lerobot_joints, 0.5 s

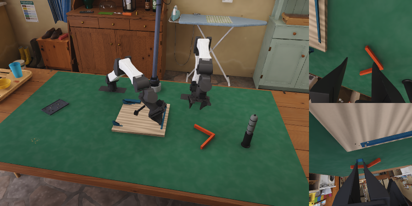R joints 41 52 45 53 59 -40, 451 115 76, 0 67 -75, -100 1 2, 15. L joints -6 -1 104 63 82 6, 345 301 126, 25 -11 -96, -17 97 -15, 58. Camera 1441 267 916, -80 -15 -58, -18 98 0
{"right_j1.pos": 40.5, "right_j2.pos": 52.1, "right_j3.pos": 45.0, "right_j4.pos": 53.0, "right_j5.pos": 59.5, "right_j6.pos": -40.0, "right_grip.pos": 20, "left_j1.pos": -5.6, "left_j2.pos": -0.8, "left_j3.pos": 104.0, "left_j4.pos": 63.0, "left_j5.pos": 82.4, "left_j6.pos": 6.2, "left_grip.pos": 78}

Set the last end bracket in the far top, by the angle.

{"right_j1.pos": 40.4, "right_j2.pos": 52.5, "right_j3.pos": 51.8, "right_j4.pos": 46.9, "right_j5.pos": 58.8, "right_j6.pos": -42.7, "right_grip.pos": 14, "left_j1.pos": -5.8, "left_j2.pos": -2.8, "left_j3.pos": 107.0, "left_j4.pos": 61.1, "left_j5.pos": 88.5, "left_j6.pos": -4.9, "left_grip.pos": 84}
